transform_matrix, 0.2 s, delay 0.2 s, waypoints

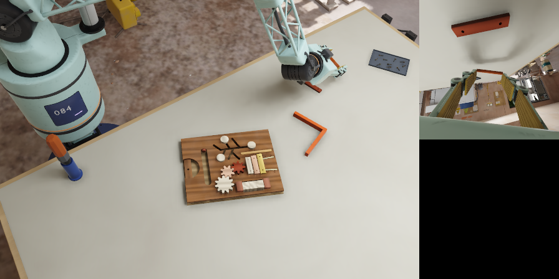R 468 957 63, -20 83 -52, -96 -6 28, 78. Base. Camera 1094 -7 1103, -47 29 -83, 54 84 -1
matrix: -0.200 -0.959 -0.201 0.468 -0.556 -0.058 0.829 0.957 -0.807 0.278 -0.522 0.063; gripper: 0.078
base: 0.000 0.000 0.000

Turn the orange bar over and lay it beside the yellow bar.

matrix: -0.399 -0.917 -0.005 0.464 -0.586 0.251 0.770 0.958 -0.705 0.310 -0.638 0.074; gripper: 0.069
